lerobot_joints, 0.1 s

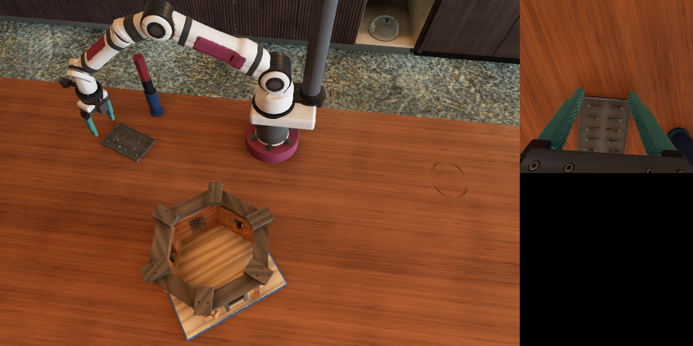R joints 84 55 73 -20 50 -162, 34 -538 44, -6 -16 -99, -93 36 0, 66. Camera 707 46 936, -53 -6 -85, -12 99 0
{"j1.pos": 84.4, "j2.pos": 55.4, "j3.pos": 73.3, "j4.pos": -19.7, "j5.pos": 49.6, "j6.pos": -161.7, "grip.pos": 82}

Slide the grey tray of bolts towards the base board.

{"j1.pos": 84.5, "j2.pos": 55.9, "j3.pos": 73.5, "j4.pos": -19.5, "j5.pos": 48.8, "j6.pos": -161.4, "grip.pos": 82}
